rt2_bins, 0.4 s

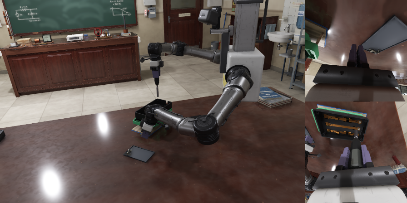R 521 2 317, -1 0 -100, -12 -99 0, 29. L 538 348 71, 35 -8 -94, 6 100 -6, 4. Base. Camera 248 1432 779, 19 -89 -41, -98 -19 -6

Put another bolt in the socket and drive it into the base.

0 110 173 136 128 127 173 254 110 96 134 120 77 109 237 128 128 128
